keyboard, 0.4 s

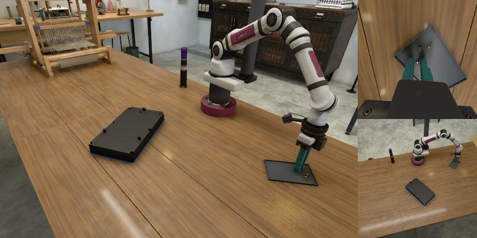R 404 523 567, 0 100 0, -80 0 -60, 12. Camera 538, 1 52 86, 100 -1 0

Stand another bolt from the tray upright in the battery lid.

> a2 r5 w3 k3 e3 l3
